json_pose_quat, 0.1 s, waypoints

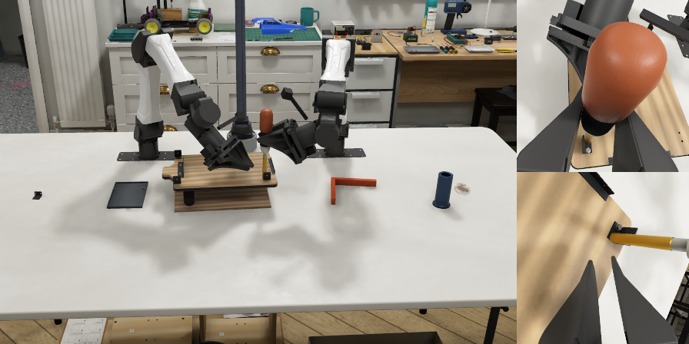R 384 8 117, 29 64 -71, 43 58 69, 16. L 405 44 209, -16 -88 -45, -99 16 2, 29. Camera 1876 -40 835, -90 5 -44, 5 100 0
{"right": {"position": [0.384, 0.008, 0.117], "rotation": [0.050, 0.266, 0.886, 0.376], "gripper": 0.016}, "left": {"position": [0.405, 0.044, 0.209], "rotation": [0.406, 0.555, -0.646, 0.332], "gripper": 0.029}}

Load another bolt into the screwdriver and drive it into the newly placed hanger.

{"right": {"position": [0.385, 0.008, 0.117], "rotation": [0.043, 0.270, 0.885, 0.375]}, "left": {"position": [0.405, 0.044, 0.210], "rotation": [0.404, 0.556, -0.647, 0.331], "gripper": 0.019}}
